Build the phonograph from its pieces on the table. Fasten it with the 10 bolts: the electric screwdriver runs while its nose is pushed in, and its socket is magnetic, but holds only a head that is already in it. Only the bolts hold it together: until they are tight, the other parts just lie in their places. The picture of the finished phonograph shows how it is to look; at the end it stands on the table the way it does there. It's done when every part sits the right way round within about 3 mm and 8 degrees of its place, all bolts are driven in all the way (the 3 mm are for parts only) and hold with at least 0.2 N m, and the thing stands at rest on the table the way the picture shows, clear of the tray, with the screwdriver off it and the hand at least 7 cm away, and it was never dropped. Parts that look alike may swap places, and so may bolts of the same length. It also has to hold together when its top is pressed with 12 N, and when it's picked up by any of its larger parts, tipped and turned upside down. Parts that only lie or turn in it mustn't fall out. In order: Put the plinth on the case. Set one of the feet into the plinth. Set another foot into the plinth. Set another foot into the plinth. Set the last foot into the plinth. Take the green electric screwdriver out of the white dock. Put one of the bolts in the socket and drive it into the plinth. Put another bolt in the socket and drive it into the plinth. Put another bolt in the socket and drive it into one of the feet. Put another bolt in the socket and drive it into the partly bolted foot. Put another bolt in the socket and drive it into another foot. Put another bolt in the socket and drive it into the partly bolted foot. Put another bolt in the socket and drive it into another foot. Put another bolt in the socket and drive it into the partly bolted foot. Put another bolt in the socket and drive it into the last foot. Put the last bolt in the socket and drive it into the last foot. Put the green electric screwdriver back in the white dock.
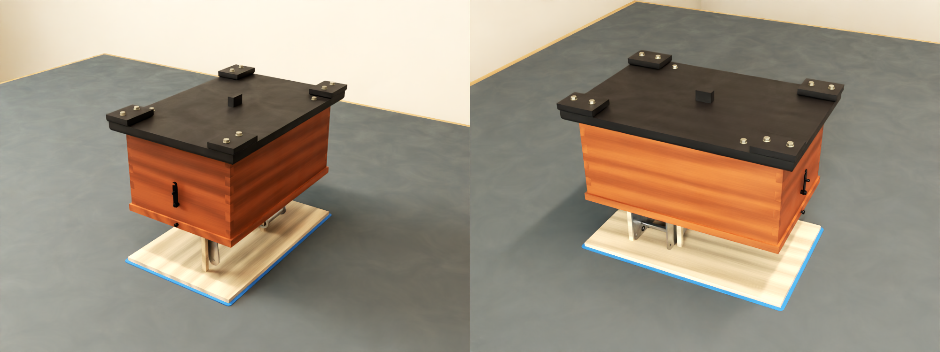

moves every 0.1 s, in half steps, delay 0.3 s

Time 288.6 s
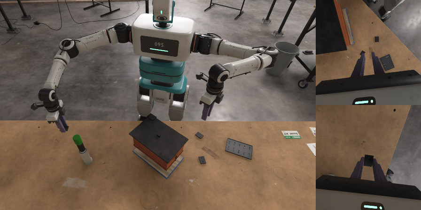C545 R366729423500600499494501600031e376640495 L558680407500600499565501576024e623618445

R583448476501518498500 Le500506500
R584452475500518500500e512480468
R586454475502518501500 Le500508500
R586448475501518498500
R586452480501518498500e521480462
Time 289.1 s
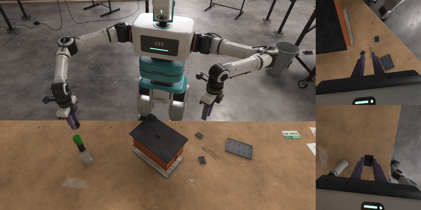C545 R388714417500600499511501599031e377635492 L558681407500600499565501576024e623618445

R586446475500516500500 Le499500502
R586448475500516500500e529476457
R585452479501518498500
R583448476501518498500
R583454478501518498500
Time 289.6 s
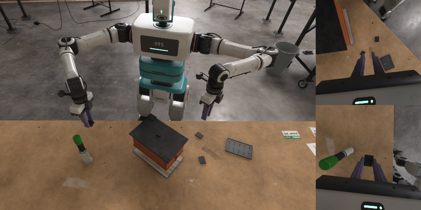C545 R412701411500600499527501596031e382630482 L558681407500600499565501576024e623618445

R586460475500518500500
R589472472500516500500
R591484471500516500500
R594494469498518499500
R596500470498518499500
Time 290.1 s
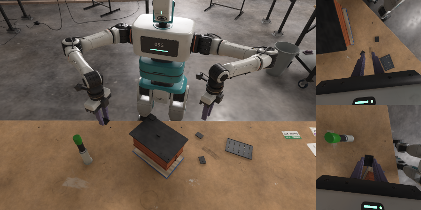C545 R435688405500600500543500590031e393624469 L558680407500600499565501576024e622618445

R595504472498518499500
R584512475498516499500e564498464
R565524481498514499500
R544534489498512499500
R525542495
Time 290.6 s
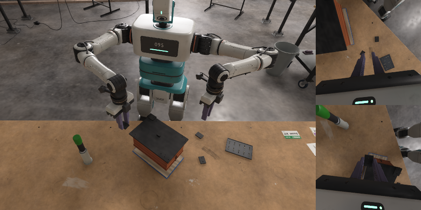C545 R461687397500600500558500582031e411623456 L558680407500600499565501576024e622618445

R509538499501504498500
R503526499
R500512500500500500500
R498504499
hold
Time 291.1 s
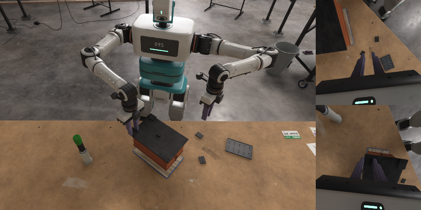C545 R469696395501600500564500577031e419626452 L558680407500600499565501576024e623618445

hold
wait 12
R502502501
R502504501
R502506501
R502506501
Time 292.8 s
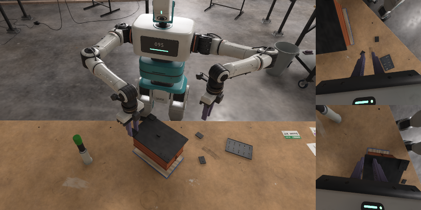C545 R469697395500600500564500577031e419627452 L558680407500600499565501576024e623618445

hold
R502502501
R500502500
R501504498
R501504498
R500504500
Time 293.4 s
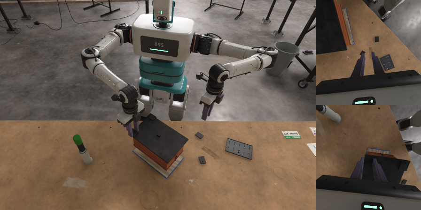C545 R469699395500600500564500577031e419628452 L558680407500600499565501576024e623618445

hold
R500504500
hold
hold
hold
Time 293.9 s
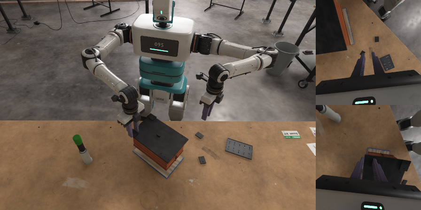C545 R469699395500600500564500577031e420628452 L558680407500600499565501576024e623618445

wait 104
R500504500500500500514 L501502498
R500504500500500500511 L501508496500504500500
L501520490500508500521
L502536480500514500500
R500500500 L503552472500520500500
L505568464500528500500
L505578458500532500500
L506580456500532500500
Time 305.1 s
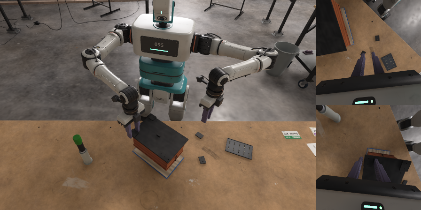C545 R469700395500600500564500577042e420628452 L558685405500600499569501572024e622620445

R500494500 L508580454497532501500
R500484500 L509582452497532501500
R497476503 L511582453498532499500
R489468509 L507582458498532499500
R477464518 L504582468497532501500e477524480
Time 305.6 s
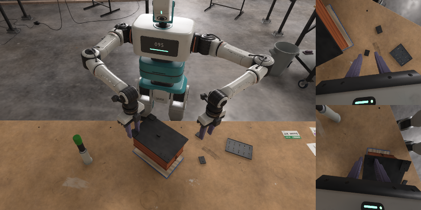C545 R469699395500600500564500577042e419628452 L560705394499600500587500550045e618626440

R460468531 L503580478497528501500
R448474544e436480534 L502574488497522501500
R435478557 L501564496500516500500e486524491
R429482565e421488556 L500550500498510499500
R426486566 L500532500e496520499
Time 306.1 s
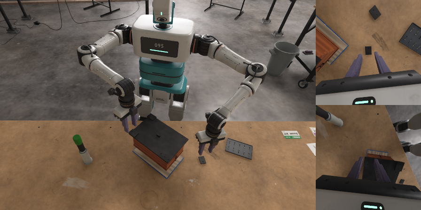C545 R464691399500600499564501577042e413625455 L562728384499600500597501523045e612634434

R428480561 L497512497
R425488562 L499508502
R423486561
R425486562
R428484561
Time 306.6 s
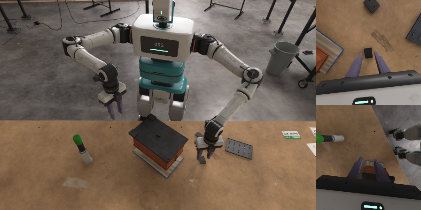C545 R445686415500600499564501577042e393622470 L562739384499600500599501515045e609639432

R428484561
R430486559e463498581
R437486553
R448486544
R465490531
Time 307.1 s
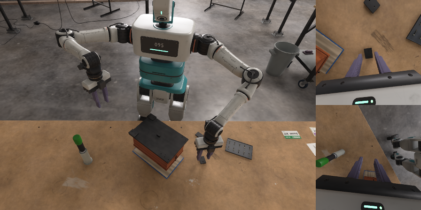C545 R425682432500600499564501577042e378622491 L562739384499600500599501515045e609639432

R479496519
R491498510
hold
hold
hold
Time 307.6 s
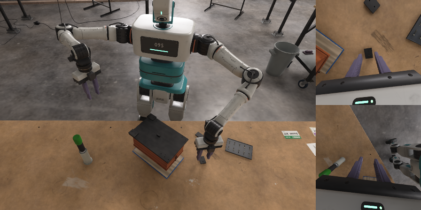C545 R413679442500600499564500577042e372623505 L562739384499600499599501515045e609639432

hold
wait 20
L500506500
L500514500
L499524502
L501530503500500500460
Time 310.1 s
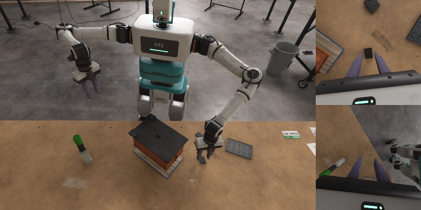C545 R412679442500600499564500577042e372623506 L562740384499600499599501515045e609639432

L502526501500500500460
L502516501500500500460
hold
hold
L499500502500500500469
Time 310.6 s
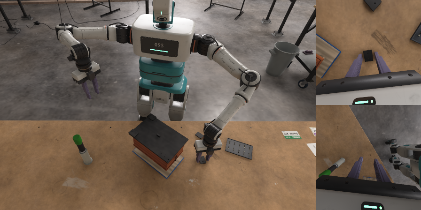C545 R412679442500600499564500577042e372623506 L562746384499600500599501515045e608642432

hold
L500500500
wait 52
L500496500
L500488500
L498474499500498500500
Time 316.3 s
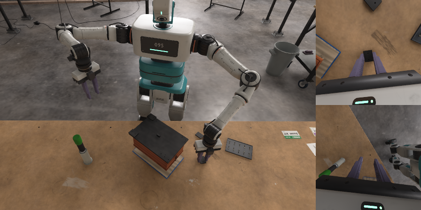C545 R412679442500600499564500577042e372623506 L562746384499600500599501515031e608642432

L497462497500494500500
L493446496500484500500
L485432495500472500500
L477420493500460500500
L474414489502452501500e492462493
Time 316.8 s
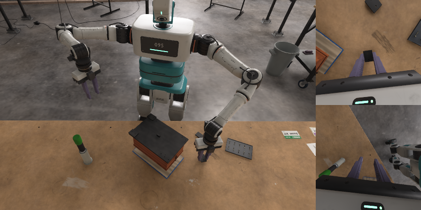C545 R412679442500600500564500577042e372623506 L561740384499600499598501518031e609640432

Re500498500 L470412490502448501500
R500502500 L466412489500446500500e483464488
Re500508500 L465416491502454501500
L466410487500462500500e476460488
L466422489501474498500
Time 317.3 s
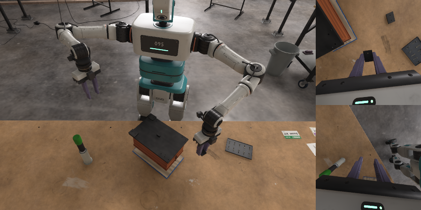C545 R412680442500600500564500577042e372622506 L555717381499600499582501557031e609631432

L459426483500486500500
L447446476
L436466471
L426484468500500500500
L418496467
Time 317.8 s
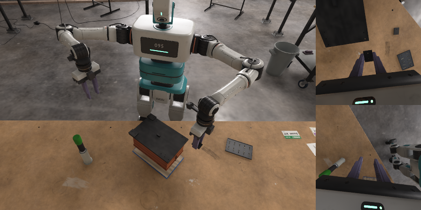C545 R412679442500600499564500577042e372624505 L544695377499600499565501576031e602622428

L415500464
L413500463
L420506468
L431514472
L452520478
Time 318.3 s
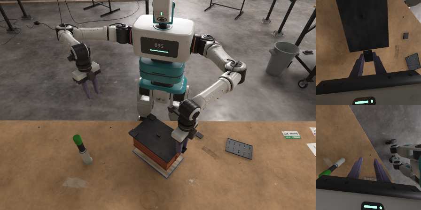C545 R412679442500600500564500577042e372623505 L523692368500600500565500576031e580621420

L471526486
L486522491
L495516496
L499508497
hold
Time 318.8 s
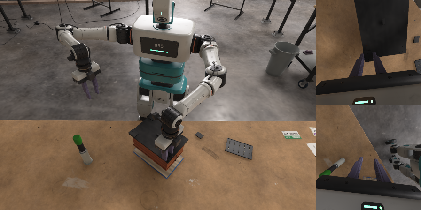C545 R412679442500600499564500577042e372624505 L509697362500600500565500576031e560625418

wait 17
L500502500
L500504500
L500508500
L502508501503498499500
L501508503
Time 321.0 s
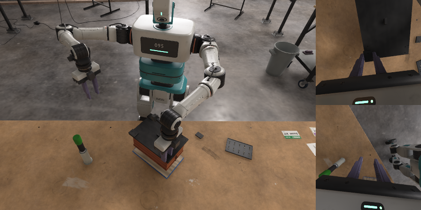C545 R412679442500600499564500577042e372624505 L509698362499600499565501576031e559626418

L499506502
hold
L500502500
hold
L500504500
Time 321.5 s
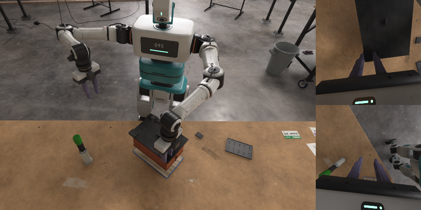C545 R412679442500600499564500577042e372624505 L509700362500600500564500577031e558628418

hold
L500504500
hold
L500506500
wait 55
L502506501500500500514
L502506501500500500511
hold
hold
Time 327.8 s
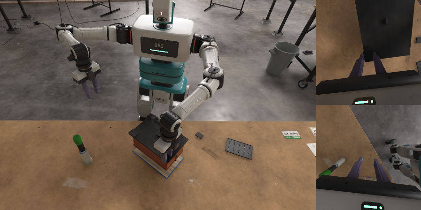C545 R412679442500600499564500577042e372624505 L509700362500600500564500577031e558628418

L500502500
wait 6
L500500500
L500492500
L500482500
L503470505500500500503
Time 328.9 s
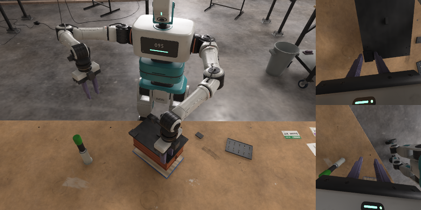C545 R412679442500600499564500577042e372624505 L509701362500600500564500577042e559628418

L512464514
L527462528
L541468543500502500500
L553474557e594470509
L560480568502502501500
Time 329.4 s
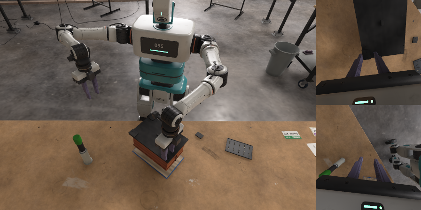C545 R412679442500600500564500577042e372624505 L511694364500600500564500577043e562625418

L565486573502502501500
L564492575502502501500
L564494575502502501500
L562498575
L563500573503502499500
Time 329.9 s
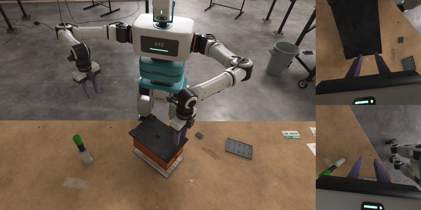C545 R412679442500600500564500577042e372622506 L526688381500600499566501575045e587618422

L563504571
L562516568503502499500e569506547
L556534560
L549556551502502501500
L542576545
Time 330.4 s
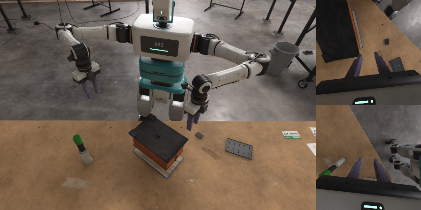C545 R412679442500600500564500577042e372622506 L543689401500600498567501574045e609619433

L537588541503502499500
L532590538503504499500
L529590535
L531588535
L531586535500502500500
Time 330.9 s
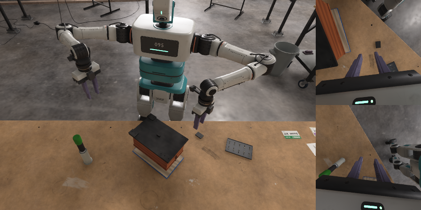C545 R412679442500600499564500577042e372623506 L555707414500600499568501573045e622626444

L527584532e512518516
Re500498500 L521576526
L515562519e501514503
L510546514
L503526505
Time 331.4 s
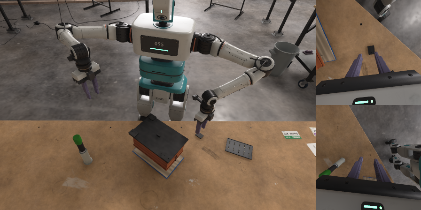C545 R412679442500600499564500577042e372622506 L562730423500600500570500572045e627634449

L501516503
hold
hold
hold
hold
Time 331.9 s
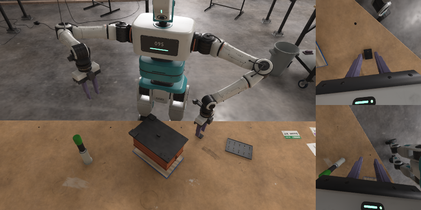C545 R412679442500600500564500577042e372622506 L564740426500600500570500572045e626637449

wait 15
L500506500500502500500
L500514500
L502524501
L503530499497500501460
L500526500497500501460
L500514500500500500460
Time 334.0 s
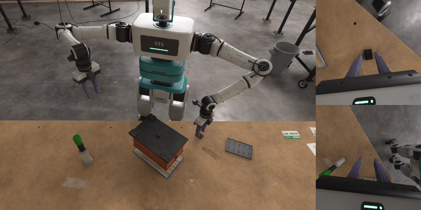C545 R412679442500600499564500577042e372622506 L564742426500600500570500571045e626637449

hold
L502502501500500500469
hold
hold
hold
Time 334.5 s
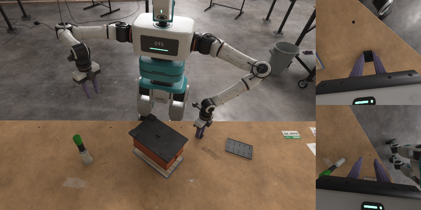C545 R412679442500600499564500577042e372622506 L564746425499600499570501571031e625639448

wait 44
L502500501
L502496501
L502490501
L497474497
L494460494
L486448485
L478438476501498498500
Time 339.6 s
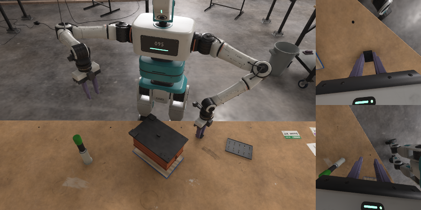C545 R412679442500600500564500577042e372622506 L564745426499600499570501571031e626639448

L468428469
L464424463502496501500
L459422457e474472469
L458422453500498500500
L459420451500498500500
